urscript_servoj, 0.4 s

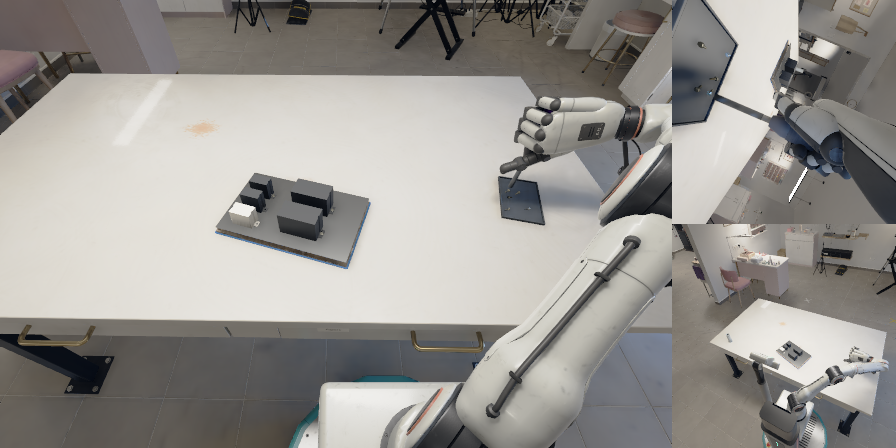R joints 45 44 64 21 132 118, 687 -254 156, 85 44 -29, -46 89 -1, 0, tips 93 135 113, 30 46 98, 8 46 82, -16 46 78, -41 59 63. Torso joints 290. Base. Head 0 50. Camera 19 155 592, 64 0 -77, 0 -100 0
servoj([0.7918, 0.7614, 1.1255, 0.3739, 2.3072, 2.0670])
rq_move(255)
set_thumb([0.093, 0.135, 0.113])
set_index([0.030, 0.046, 0.098])
set_middle([0.008, 0.046, 0.082])
set_ring([-0.016, 0.046, 0.078])
set_little([-0.041, 0.059, 0.063])
set_torso([0.290])
set_base([0.000, 0.000, 0.0000])
set_head([0.0004, 0.8742])

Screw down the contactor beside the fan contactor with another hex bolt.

servoj([0.7901, 0.7600, 1.1410, 0.3742, 2.2939, 2.0665])
set_thumb([0.091, 0.136, 0.114])
set_index([0.030, 0.046, 0.093])
set_middle([0.008, 0.049, 0.081])
set_ring([-0.016, 0.049, 0.075])
set_little([-0.041, 0.059, 0.064])
